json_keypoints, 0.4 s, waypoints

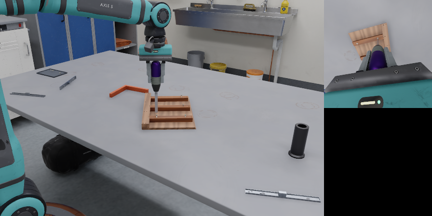R 586 34 174, -1 0 -100, -84 54 0, 35. Base. Camera 40 -858 526, 49 77 -41, 84 -54 -1
{"arm": {"points": [586.4, 34.1, 294.2, 608.5, 18.8, 174.1, 562.7, 48.4, 174.3]}, "base": [0.0, 0.0, 0.000]}

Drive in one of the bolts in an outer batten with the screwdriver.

{"arm": {"points": [583.5, 33.5, 288.2, 601.5, 20.8, 168.2, 564.2, 45.2, 168.3]}, "base": [-0.2, -0.1, 0.000]}
